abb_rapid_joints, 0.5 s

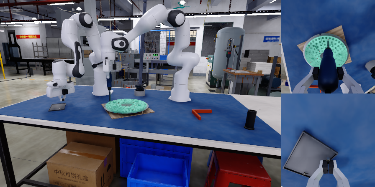R joints -32 16 9 156 -15 9 -78, 424 -488 41, 0 0 -100, -94 33 0, 2. L joints 15 19 42 116 -17 51 -9, 402 -124 227, 1 0 -100, -97 -25 -1, 36. Camera 1406 326 380, -95 -21 -24, -22 97 1
T_ROB_R: MoveAbsJ [-31.8,15.6,9.0,156.2,-15.4,8.8,-78.4], vmax, fine, tool0;
T_ROB_R: g_MoveTo 1.6;
T_ROB_L: MoveAbsJ [14.7,18.9,42.4,115.7,-16.8,51.1,-9.2], vmax, fine, tool0;
T_ROB_L: g_MoveTo 35.8;

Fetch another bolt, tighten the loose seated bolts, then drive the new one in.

T_ROB_R: MoveAbsJ [-17.3,15.2,-1.6,156.5,0.5,8.6,-32.3], vmax, fine, tool0;
T_ROB_R: g_MoveTo 0.0;
T_ROB_L: MoveAbsJ [15.1,19.7,42.0,115.5,-17.4,50.5,-8.8], vmax, fine, tool0;
T_ROB_L: g_MoveTo 26.6;
